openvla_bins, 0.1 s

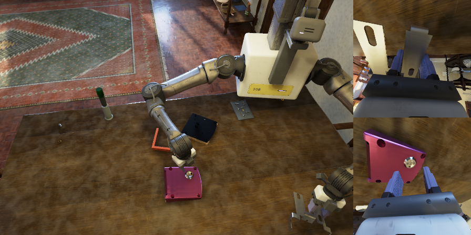R 46 213 1091, 17 59 79, 77 -58 27, 49. L 562 373 950, -23 82 52, 92 35 -15, 39. Base. Camera 1095, -1 -63 -77

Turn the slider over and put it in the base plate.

145 126 122 131 139 129 39 127 124 127 124 137 143 75 128 128 128
